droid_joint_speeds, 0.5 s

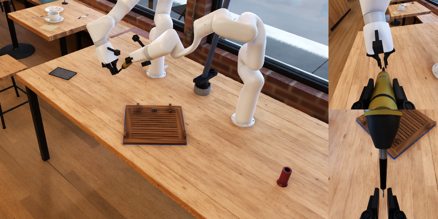R joints -35 -9 14 141 34 69 -135, 401 -342 160, -5 55 -83, 100 8 0, 14. L joints 37 8 18 116 75 26 76, 390 -205 279, 3 -82 -57, -99 4 -11, 33. Camera 1456 942 1137, -61 -52 -60, -68 73 6

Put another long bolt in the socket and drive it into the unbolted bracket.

[-0.29, 0.00, 0.08, -0.24, -0.13, 0.24, 0.36, 0.78, -0.01, -0.06, -0.01, 0.04, -0.03, 0.03, 0.04, 1.00]
